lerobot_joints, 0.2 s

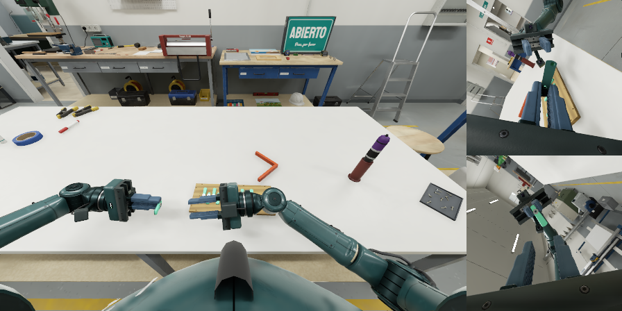R joints 23 24 -52 108 104 -40 -117, 336 105 157, -7 100 -7, -64 -9 -76, 27. L joints 16 70 -42 98 157 -67 2, 363 220 141, 0 -99 -14, -34 13 -93, 10. Torso joints 373. Base. Head 0 42. Camera 113 0 547, 74 0 -67, 0 -100 0
{"right_j1.pos": 23.4, "right_j2.pos": 24.4, "right_j3.pos": -52.4, "right_j4.pos": 107.8, "right_j5.pos": 103.6, "right_j6.pos": -40.3, "right_j7.pos": -116.7, "right_grip.pos": 25, "left_j1.pos": 16.5, "left_j2.pos": 69.9, "left_j3.pos": -41.7, "left_j4.pos": 97.9, "left_j5.pos": 156.7, "left_j6.pos": -66.9, "left_j7.pos": 1.7, "left_grip.pos": 9, "t1.pos": 372.5, "forward.pos": 0.0, "left.pos": 0.0, "turn_left.pos": 0.0, "pan.pos": 0.1, "tilt.pos": 42.0}

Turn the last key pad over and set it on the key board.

{"right_j1.pos": 19.3, "right_j2.pos": 21.2, "right_j3.pos": -50.1, "right_j4.pos": 107.1, "right_j5.pos": 106.4, "right_j6.pos": -41.1, "right_j7.pos": -131.0, "right_grip.pos": 25, "left_j1.pos": 9.6, "left_j2.pos": 64.9, "left_j3.pos": -35.3, "left_j4.pos": 101.4, "left_j5.pos": 156.4, "left_j6.pos": -64.7, "left_j7.pos": 10.2, "left_grip.pos": 0, "t1.pos": 371.9, "forward.pos": 0.0, "left.pos": 0.1, "turn_left.pos": 0.0, "pan.pos": 0.2, "tilt.pos": 42.0}
